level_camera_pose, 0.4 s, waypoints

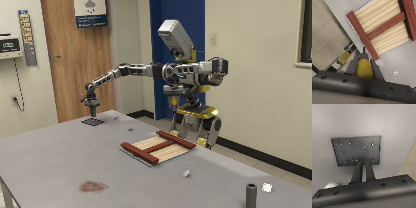R -494 725 2226, 1 100 0, -86 1 51, 11. L 78 551 1797, 0 100 -1, -99 0 12, 34. Base. Camera 1529, -1 29 96, 100 5 0
R377681807501600500414501551011 L520638699500600499401500512034 B500500500

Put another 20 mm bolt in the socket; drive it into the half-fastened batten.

R377682807500600500414500551011 L520637699500600499401500512025
